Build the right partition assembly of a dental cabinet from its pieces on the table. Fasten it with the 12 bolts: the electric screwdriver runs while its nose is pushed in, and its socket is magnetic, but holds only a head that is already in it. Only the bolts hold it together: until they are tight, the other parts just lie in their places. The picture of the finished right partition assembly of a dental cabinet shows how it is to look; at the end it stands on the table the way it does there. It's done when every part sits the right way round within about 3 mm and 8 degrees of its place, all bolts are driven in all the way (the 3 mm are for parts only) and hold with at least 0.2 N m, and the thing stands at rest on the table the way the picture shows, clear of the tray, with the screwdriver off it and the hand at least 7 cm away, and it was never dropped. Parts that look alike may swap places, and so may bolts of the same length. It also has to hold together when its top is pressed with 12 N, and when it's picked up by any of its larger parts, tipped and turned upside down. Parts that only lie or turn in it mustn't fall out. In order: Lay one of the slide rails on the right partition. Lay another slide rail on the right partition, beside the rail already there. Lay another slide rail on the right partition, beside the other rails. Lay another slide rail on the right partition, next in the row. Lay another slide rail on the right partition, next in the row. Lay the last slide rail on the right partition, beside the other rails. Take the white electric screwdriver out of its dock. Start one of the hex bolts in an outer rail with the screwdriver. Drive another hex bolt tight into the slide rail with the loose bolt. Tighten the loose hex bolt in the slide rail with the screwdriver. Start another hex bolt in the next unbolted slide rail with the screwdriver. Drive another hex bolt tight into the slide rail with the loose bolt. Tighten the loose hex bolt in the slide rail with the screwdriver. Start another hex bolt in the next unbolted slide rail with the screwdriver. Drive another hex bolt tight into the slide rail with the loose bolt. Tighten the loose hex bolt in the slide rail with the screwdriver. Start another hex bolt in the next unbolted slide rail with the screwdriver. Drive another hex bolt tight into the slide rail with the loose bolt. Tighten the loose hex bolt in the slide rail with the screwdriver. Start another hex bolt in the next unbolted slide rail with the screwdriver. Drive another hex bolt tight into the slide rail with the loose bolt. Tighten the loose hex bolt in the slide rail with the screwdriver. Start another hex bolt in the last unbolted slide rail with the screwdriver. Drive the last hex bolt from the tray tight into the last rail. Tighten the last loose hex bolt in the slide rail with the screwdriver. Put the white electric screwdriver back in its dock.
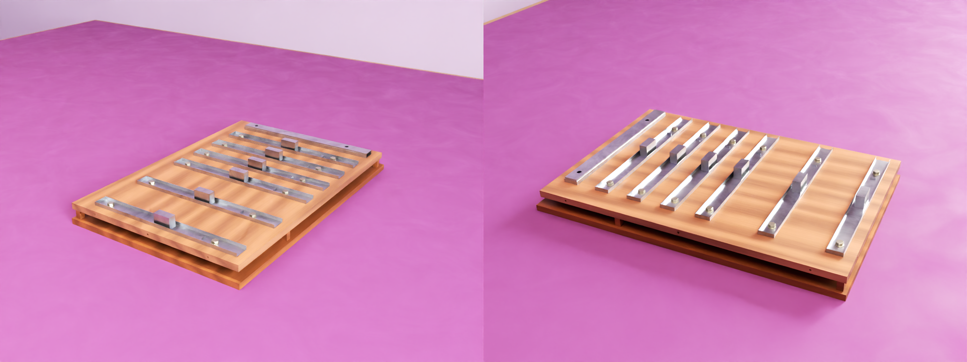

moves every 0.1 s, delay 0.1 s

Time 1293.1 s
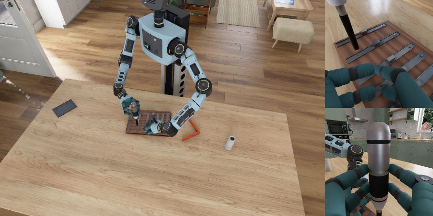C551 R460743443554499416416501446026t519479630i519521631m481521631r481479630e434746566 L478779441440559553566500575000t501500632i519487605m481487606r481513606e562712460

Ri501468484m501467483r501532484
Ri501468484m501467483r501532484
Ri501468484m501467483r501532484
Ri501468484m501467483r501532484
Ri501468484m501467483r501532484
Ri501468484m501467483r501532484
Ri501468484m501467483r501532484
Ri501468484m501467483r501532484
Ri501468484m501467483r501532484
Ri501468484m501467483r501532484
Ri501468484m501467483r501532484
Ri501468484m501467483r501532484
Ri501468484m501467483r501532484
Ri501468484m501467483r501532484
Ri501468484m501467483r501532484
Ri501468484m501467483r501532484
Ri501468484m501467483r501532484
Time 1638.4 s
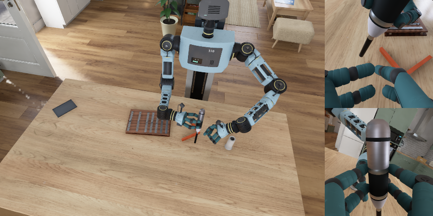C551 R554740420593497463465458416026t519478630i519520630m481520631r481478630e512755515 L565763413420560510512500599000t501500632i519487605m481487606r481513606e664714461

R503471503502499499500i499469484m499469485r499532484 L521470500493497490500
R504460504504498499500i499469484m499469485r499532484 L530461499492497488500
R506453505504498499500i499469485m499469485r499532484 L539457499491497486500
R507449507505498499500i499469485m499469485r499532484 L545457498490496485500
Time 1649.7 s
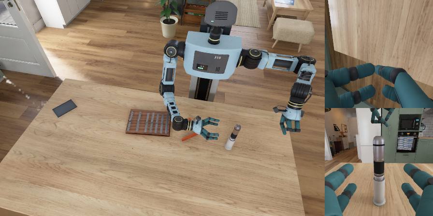C551 R578749414598501480480500402079t519452631i519547631m481548631r481452631e510754500 L655721388494588454511547588000t501500632i519487605m481487606r481513606e700688479

hold
hold
hold
hold
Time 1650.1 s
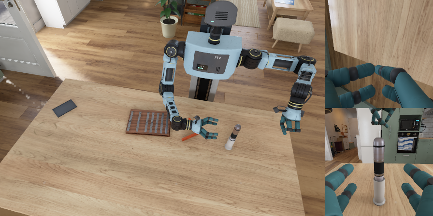C551 R577749414598501480480500402079t519452631i519547631m481548631r481452631e509754500 L655721388494588454511547588000t501500632i519487605m481487606r481513606e700688479

hold
hold
hold
hold
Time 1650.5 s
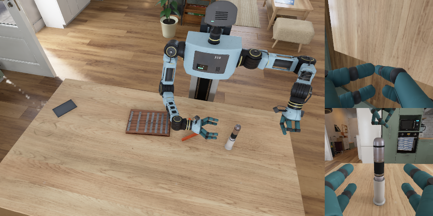C551 R577749414598501480480500402079t519452631i519547631m481548631r481452631e509754500 L655721388494588454511547588000t501500632i519487605m481487606r481513606e700688479

hold
hold
hold
hold
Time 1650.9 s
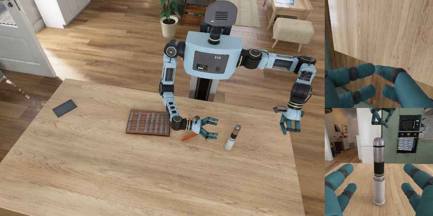C551 R577749414598501480480500402079t519452631i519547631m481548631r481452631e509754500 L655721388494588454511547588000t501500632i519487605m481487606r481513606e700688479

done
